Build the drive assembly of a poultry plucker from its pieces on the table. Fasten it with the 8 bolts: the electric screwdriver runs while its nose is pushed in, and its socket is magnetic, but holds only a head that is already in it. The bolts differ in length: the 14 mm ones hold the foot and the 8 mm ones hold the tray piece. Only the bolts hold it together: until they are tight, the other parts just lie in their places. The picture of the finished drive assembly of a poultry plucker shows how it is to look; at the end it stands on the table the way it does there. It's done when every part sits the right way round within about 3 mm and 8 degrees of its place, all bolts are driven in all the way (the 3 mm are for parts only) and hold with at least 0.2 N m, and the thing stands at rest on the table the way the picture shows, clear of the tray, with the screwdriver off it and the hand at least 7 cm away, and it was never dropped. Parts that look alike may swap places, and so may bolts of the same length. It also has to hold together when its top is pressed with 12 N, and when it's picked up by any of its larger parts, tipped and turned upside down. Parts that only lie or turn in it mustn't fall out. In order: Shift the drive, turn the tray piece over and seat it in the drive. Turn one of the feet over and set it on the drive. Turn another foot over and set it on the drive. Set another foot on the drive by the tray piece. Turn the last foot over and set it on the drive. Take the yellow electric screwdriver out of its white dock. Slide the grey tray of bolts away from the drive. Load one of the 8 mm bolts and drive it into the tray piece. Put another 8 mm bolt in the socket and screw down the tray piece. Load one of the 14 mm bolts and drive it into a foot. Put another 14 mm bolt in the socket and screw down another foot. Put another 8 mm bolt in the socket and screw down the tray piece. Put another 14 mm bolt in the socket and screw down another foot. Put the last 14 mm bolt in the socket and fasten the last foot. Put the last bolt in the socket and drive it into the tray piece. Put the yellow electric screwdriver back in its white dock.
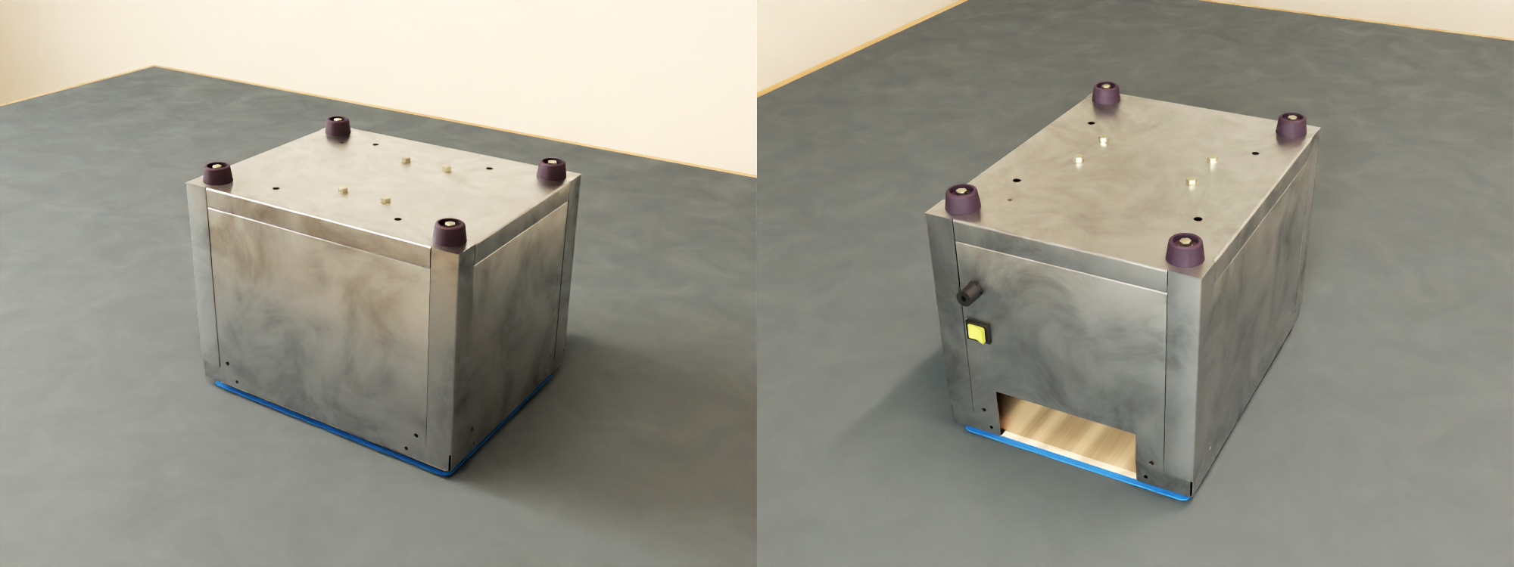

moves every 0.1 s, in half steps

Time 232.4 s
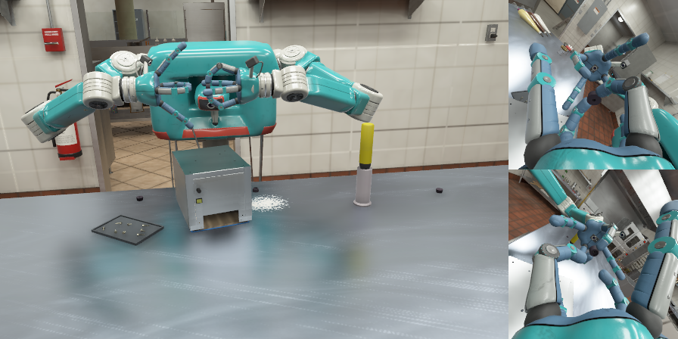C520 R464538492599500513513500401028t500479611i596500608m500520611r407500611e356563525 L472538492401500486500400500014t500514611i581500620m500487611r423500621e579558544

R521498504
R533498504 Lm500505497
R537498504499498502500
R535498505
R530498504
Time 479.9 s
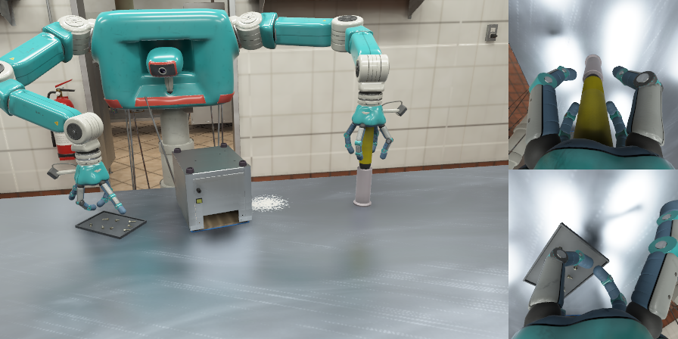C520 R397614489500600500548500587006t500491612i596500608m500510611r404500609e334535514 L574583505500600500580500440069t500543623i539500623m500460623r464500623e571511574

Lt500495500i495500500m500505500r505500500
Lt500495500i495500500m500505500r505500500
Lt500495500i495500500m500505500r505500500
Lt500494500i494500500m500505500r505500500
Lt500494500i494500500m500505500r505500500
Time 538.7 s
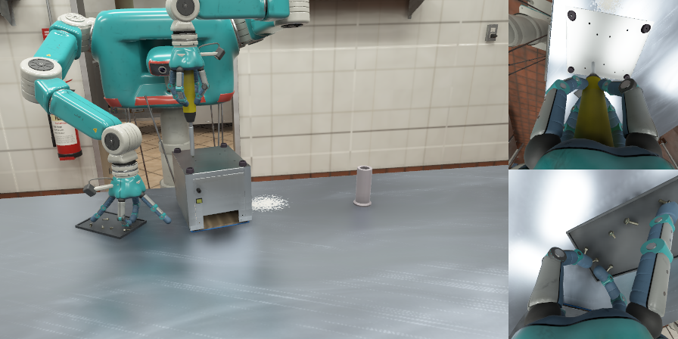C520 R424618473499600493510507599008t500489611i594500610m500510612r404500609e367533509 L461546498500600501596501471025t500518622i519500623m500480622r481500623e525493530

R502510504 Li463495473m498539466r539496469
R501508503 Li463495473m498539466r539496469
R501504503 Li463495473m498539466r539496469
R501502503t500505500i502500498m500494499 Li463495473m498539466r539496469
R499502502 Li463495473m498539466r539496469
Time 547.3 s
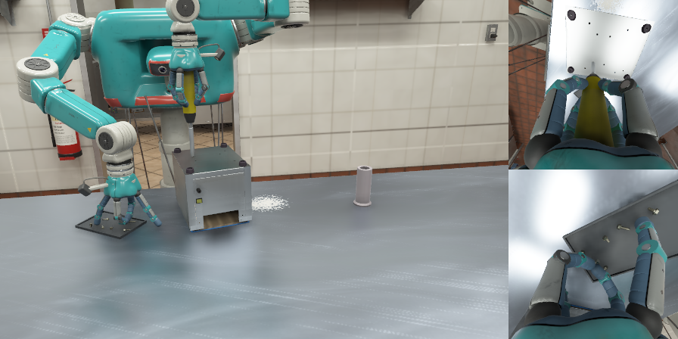C520 R421616473499600497510503599000t500494612i575500622m500505611r419500620e364533509 L461546498500600501596501471025t500518622i519500623m500480622r481500623e525493530

R480508497505500499500 Li463495473m498539467r539495469
R491512499 Li463495473m498539467r539495469
R499512502t500505496m500492494r498500499 Li463495473m498539467r539495469
R498510503t500501500m500499500r499500500 Li463495473m498539466r539495469
R496510502t500499500m500501500 L499498502i463495473m498539467r539495469
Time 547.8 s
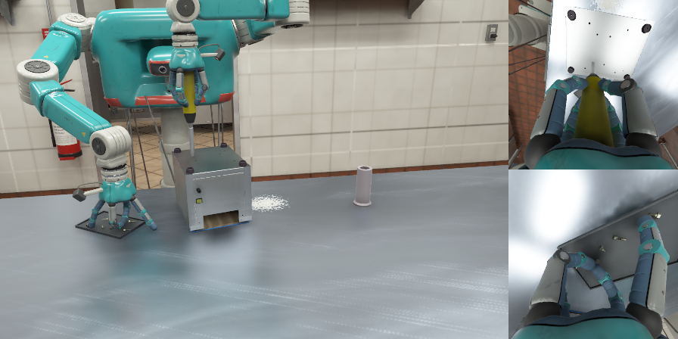C520 R418618472499600500510500600000t500494612i578500621m500505611r419500620e364534510 L461546498500600501596501471025t500518622i519500623m500480622r481500623e525493530

Rt500497500m500503500 Li463495473m498539467r539495469
R496506502t500496500m500504500r499500499 Li463495473m498539466r539495469
R496500502t500497500r498500499 Li463495473m498539466r539495469
R496492502i501500500 Li463495473m498539467r539495469
R496480502m500501500 Li463495473m498539467r539495469
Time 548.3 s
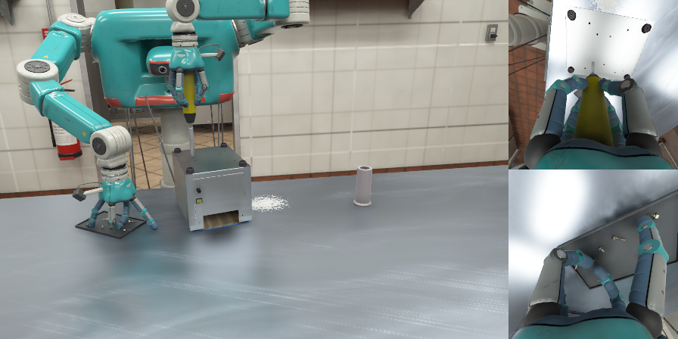C520 R418618472498600500510500600005t500490612i577500621m500509612r416500618e364534509 L461546498500600501596500471025t500518622i519500623m500480622r481500623e525493530

R499476502i503500499 Li463495473m498539467r539495469
Ri508500496r496500497 Li463495473m498539467r539495469
Ri511500493r494500496 Li463495473m498539467r539495469
Ri513500491r490500493 Li463495473m498539467r539495469
R499496502i510500492 Li463495473m498539467r540495469
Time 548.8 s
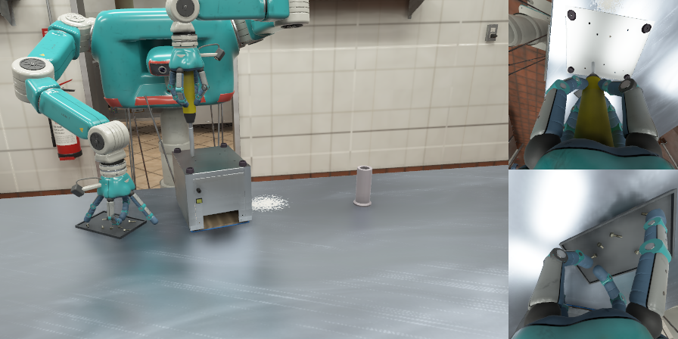C520 R418615472500600500510500600005t500490612i588500615m500509611r412500615e362533509 L461546498500600501596500471025t500518622i519500623m500480622r481500623e525493530

Ri507500494r495500496 Li463495473m498539467r539495469
Ri504500496r495500496 Li463495473m498539467r539495469
Ri503500498 Li463495473m498539467r539495469
Li463495473m498539467r540495469
Li463495473m498539467r540495469
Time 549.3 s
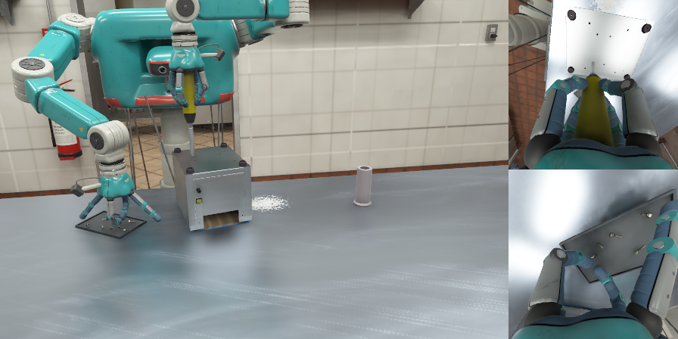C520 R418615472500600500510500600005t500490612i596500608m500509611r405500609e362533509 L461546498500600501596500471025t500518622i519500623m500480622r481500623e525493530

Rr499500499 Li463495473m498539467r539495469
Li463495473m498539467r539495469
Li463495473m498539467r539495469
Li463495473m498539467r539495469
Li463495473m498539467r539495469
Li463495473m498539467r539495469
Li463495473m498539467r539495469
Li463495473m498539467r539495469
Li463495473m498539467r539495469
Li463495473m498539467r539495469
Li463495473m498539467r539495469
Li463495473m498539467r539495469
Li463495473m498539467r539495469
Li463495473m498539467r539495469
Li463495473m498539467r539495469
Li463495473m498539467r539495469
Li463495473m498539467r539495469
Li463495473m498539467r539495469
Li463495473m498539467r539495469
Li463495473m498539467r539495469
Li463495473m498539467r539495469
Li463495473m498539467r539495469
Li463495473m498539467r539495469
Li463495473m498539467r539495469
Li463495473m498539467r539495469
Li463495473m498539467r539495469
Li463495473m498539467r539495469
Li463495473m498539467r539495469
Li463495473m498539467r539495469
Li463495473m498539467r539495469
Li463495473m498539467r539495469
Li463495473m498539467r539495469
Li463495473m498539467r539495469
Li463495473m498539467r539495469
Li463495473m498539467r539495469
Li463495473m498539467r539495469
Li463495473m498539467r539495469
Li463495473m498539467r539495469
Li463495473m498539467r539495469
Li463495473m498539467r539495469
Li463495473m498539467r539495469
Li463495473m498539467r539495469
Li463495473m498539467r539495469
Li463495473m498539467r539495469
Li463495473m498539467r539495469
Li463495473m498539467r539495469
Li463495473m498539467r539495469
Li463495473m498539467r539495469
Li463495473m498539467r539495469
Li463495473m498539467r539495469
Li463495473m498539467r539495469
Li463495473m498539467r539495469
Li463495473m498539467r539495469
Li463495473m498539467r539495469
Li463495473m498539467r539495469
Li463495473m498539467r539495469
Li463495473m498539467r539495469
Li463495473m498539467r539495469
Li463495473m498539467r539495469
Li463495473m498539467r539495469
Li463495473m498539467r539495469
Li463495473m498539467r539495469
Li463495473m498539467r539495469
Li463495473m498539467r539495469
R500498500t500499500m500502500 Li463495473m498539467r539495469
R501500498502502501500 L501504503i463495473m498539467r539495469
R503502499504502500500 L501508503i463495473m498539467r539495469
R504504500505502499500 L501510503i463495473m498539467r539495469
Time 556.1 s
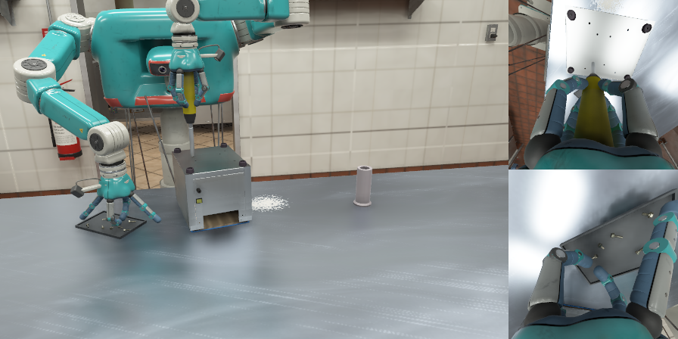C520 R418616472499600502511498599008t500489612i596500609m500510611r405500610e363533509 L461547498500600501596500471025t500518622i519500623m500480622r481500623e526493530

R504504500 L499510502i463495473m498539467r539495469
R500502500502500501500 Li463495473m498539467r539495469
L501506503i463495473m498539467r539495469
R500496500 Li463495473m498539467r539495469
Li463495473m498539467r539495470
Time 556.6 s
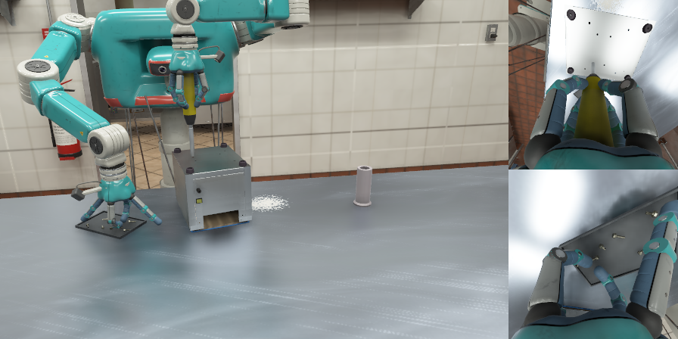C520 R418617472500600504511496599008t500489612i596500609m500511612r405500610e365534509 L461547498500600500596500471025t500518622i519500623m500480622r481500623e526494530

Li463495473m498539467r539495469
Li463495473m498539467r539495469
Li463495473m498539467r539495469
Li463495473m498539467r539495469
Li463495473m498539467r539495470
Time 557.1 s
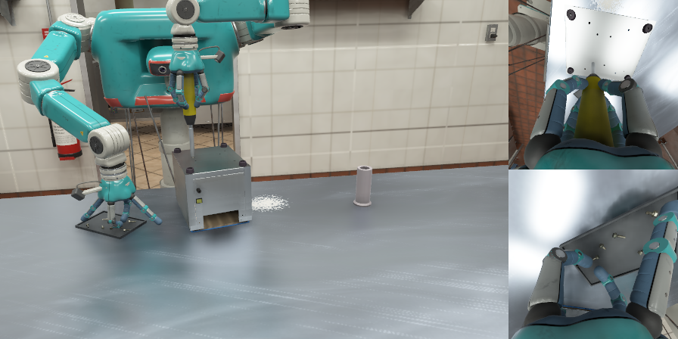C520 R419617472500600504511496599008t500489612i596500609m500511612r405500610e365534509 L461548498500600500596500471025t500518622i519500623m500480622r481500623e526494530

Li463495473m498539467r539495470
Li463495473m498539467r539495469
Li463495473m498539467r539495469
Li463495473m498539467r539495469
L502506501i463495473m498539467r539495469
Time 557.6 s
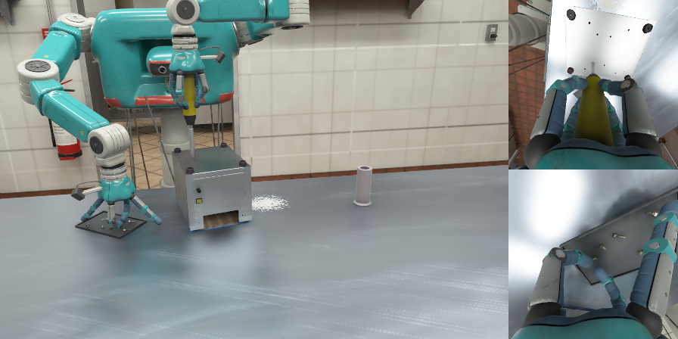C520 R419617472500600504511496599008t500489612i596500609m500511612r405500610e365534509 L461548498500600500596500471025t500518622i519500623m500480622r481500623e526494530

Li463495473m498539467r539495470
Li463495474m498539468r539495470
Li463495473m498539468r539495469
L501504503i463495473m498539468r539495469
Li463495473m498539467r539495469
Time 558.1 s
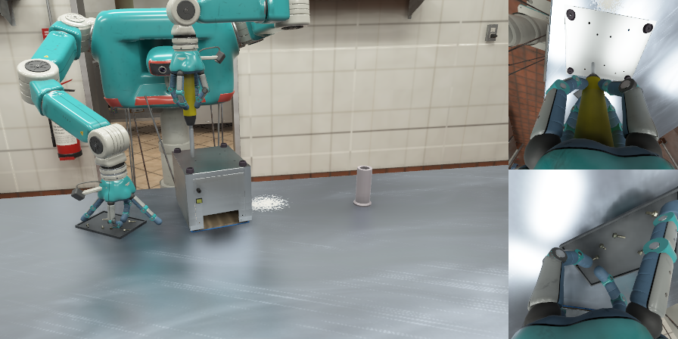C520 R419617472500600504511496599008t500489612i596500609m500511612r405500610e365534509 L461548498500600501596501471025t500518622i519500623m500480622r481500623e526494530

L501506503i463495473m498539467r539495470
Li463495473m498539467r539495470
Li463495473m498539468r539495470
Li463495473m498539468r539495470
Li463495473m498539468r539495470
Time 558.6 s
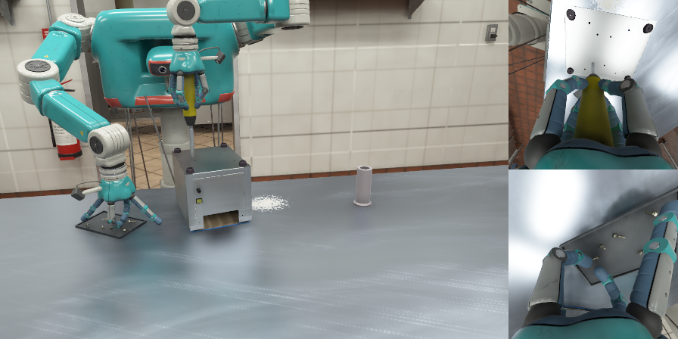C520 R419617472500600504511496599008t500489612i596500609m500511612r405500610e365534509 L461548498500600500596500471025t500518622i519500623m500480622r481500623e526494530

Li463495474m498539468r539495470
Li463495473m498539467r539495470
Li463495473m498539467r539495470
Li463495473m498539468r539495470
Li463495473m498539468r539495470
Li463495473m498539468r539495470
Li463495474m498539468r539495470
Li463495474m498539468r539495470
Li463495473m498539468r539495470
Li463495473m498539468r539495470
Li463495473m498539468r539495470
Li463495474m498539468r539495470
Li463495474m498539468r539495470
Li463495473m498539468r539495470
Li463495473m498539468r539495470
Li463495473m498539468r539495470
Li463495474m498539468r539495470
Li463495474m498539468r539495470
Li463495473m498539468r539495470
Li463495473m498539468r539495470
Li463495473m498539468r539495470
Li463495474m498539468r539495470
Li463495474m498539468r539495470
Li463495473m498539468r539495470
Li463495473m498539468r539495470
Li463495473m498539468r539495470
Li463495474m498539468r539495470
Li463495474m498539468r539495470
Li463495473m498539468r539495470
Li463495473m498539468r539495470
Li463495473m498539468r539495470
Li463495473m498539468r539495470
Li463495474m498539468r539495470
Li463495474m498539468r539495470
Li463495473m498539468r539495470
R499502502 L501502503i463495473m498539468r539495470
R499508502 L501496503i463495473m498539468r539495470
R499512502 L499486502i463495473m498539467r539495470
R500508500 L497478501i463495473m498539467r539495470
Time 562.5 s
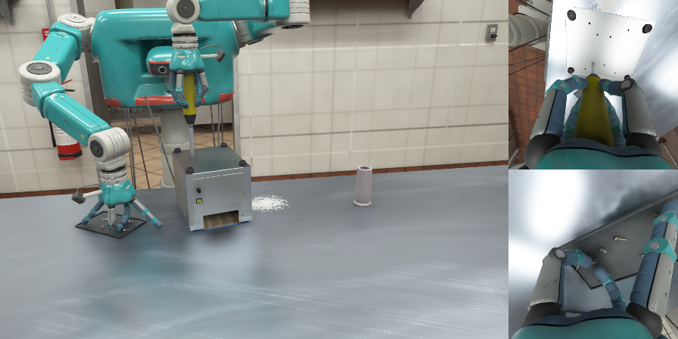C520 R418619472500600504511496599008t500489612i596500609m500511612r405500610e365535510 L461547498500600501596500471025t500518623i519500623m500480622r481500623e526493530

R499504502 L491468499i463495473m498539467r539495470
R500502504 L482460498i463495473m498539467r539495469
L477470500i463495473m498539467r539495469
L479482496i463495473m498539467r539495469
L488490497i463495473m498539467r539495469
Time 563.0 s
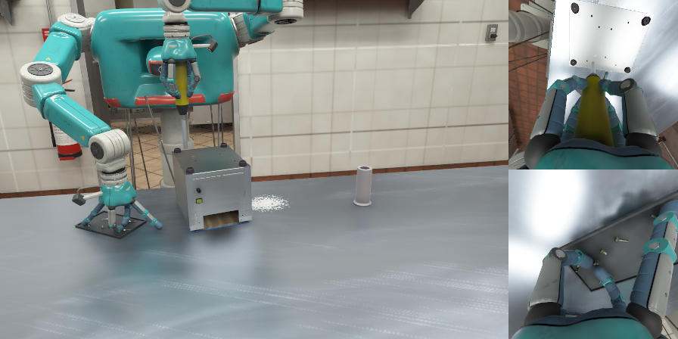C520 R418620472499600504511496599008t500490611i596500609m500511611r405500610e366536510 L457541497500600501596500471025t500518622i519500623m500480622r481500623e521490529

Rt500499500 Li463495473m498539467r539495469
R499498502 Li463495473m498539467r539495469
Li463495473m498539467r539495469
Li463495473m498539467r539495469
Li463495473m498539467r539495469
Li463495473m498539467r539495469
Rt500499501 Li463495473m498539467r539495469
Li463495473m498539467r539495469
Li463495473m498539467r539495469
Li463495473m498539467r539495469
Li463495473m498539467r539495469
Li463495473m498539467r539495469
Li463495473m498539467r539495469
Li463495473m498539467r539495469
Li463495473m498539467r539495469
Li463495473m498539467r539495469
Rt500499502 Li463495473m498539467r539495469
Li463495473m498539467r539495469
Li463495473m498539467r539495469
Li463495473m498539467r539495469
Li463495473m498539467r539495469
Li463495473m498539467r539495469
Li463495473m498539467r539495469
Rt500498501 Li463495473m498539467r539495469
Li463495473m498539467r539495469
Li463495473m498539467r539495469
Li463495473m498539467r539495469
Li463495473m498539467r539495469
Li463495473m498539467r539495469
Li463495473m498539467r539495469
Li463495473m498539467r539495469
Li463495473m498539467r539495469
Li463495473m498539467r539495469
Li463495473m498539467r539495469
Li463495473m498539467r539495469
Li463495473m498539467r539495469
Li463495473m498539467r539495469
Li463495473m498539467r539495469
Li463495473m498539467r539495469
Li463495473m498539467r539495469
Li463495473m498539467r539495469
Li463495473m498539467r539495469
Rt500498502 Li463495473m498539467r539495469
Li463495473m498539467r539495469
Li463495473m498539467r539495469
Li463495473m498539467r539495469
Li463495473m498539467r539495469
Li463495473m498539467r539495469
Li463495473m498539467r539495469
Li463495473m498539467r539495469
Li463495473m498539467r539495469
Li463495473m498539467r539495469
Li463495473m498539467r539495469
Li463495473m498539467r539495469
Rt500504501m500495500 Li463495473m498539467r539495469
R500502500t500505500 Li463495473m498539467r539495469
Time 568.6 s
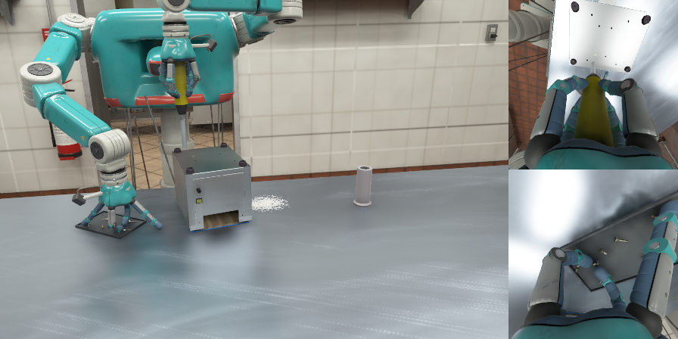C520 R418620472499600504511496599007t500490611i596500609m500510611r405500610e366536510 L457541497500600501596500471025t500518623i519500623m500480622r481500623e521490529

Rt500505500m500495500 Li463495473m498539467r539495469
R500502504t500505500m500495500 Li463495473m498539467r539495469
R500502504t500502498m500496497r499500499 Li463495473m498539467r539495469
Rt500502498i498500502m500495496r501500501 Li463495473m498539467r539495469
R500500504t500502497i497500503r502500502 Li463495473m498539467r539495469
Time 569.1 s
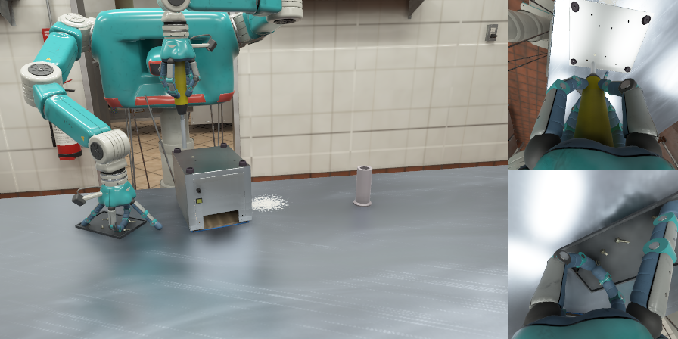C520 R418620472500600504511497599000t500494611i596500609m500506611r405500610e366536510 L457541497500600501596500471025t500518623i519500623m500480622r481500623e521490529

R498490503i496500503r502500502 Li463495473m498539467r539495469
R499480502t500503498r502500502e494484494 Li463495473m498539467r539495469
R499472502t500504498i497500502m500494496r503500502 Li463495473m498539467r539495469
R501476503t500504497i495500504m500493495r503500502 Li463495473m498539467r539495469
R501486503t500505496i495500504m500492494r503500502 Li463495473m498539467r539495469
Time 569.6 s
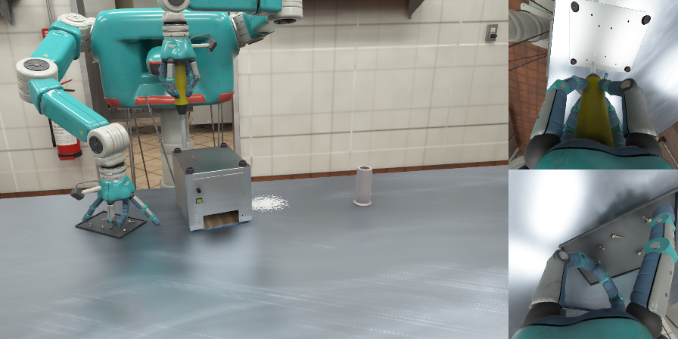C520 R418616472499600504511496599000t500494611i591500613m500506611r410500613e364533509 L457541497500600501596500471025t500518623i519500623m500480622r481500623e521490529

Rt500506496i494500504m500491494r505500504 Li463495473m498539467r539495469
Rm500490493r506500504 Li463495473m498539467r539495469
Rt500507495i497500502m500489492 Li463495473m498539467r539495469
Rt500508494i495500503m500488491r502500502 Li463495473m498539467r539495469
Ri495500503m500487490r504500502 Li463495473m498539467r539495469
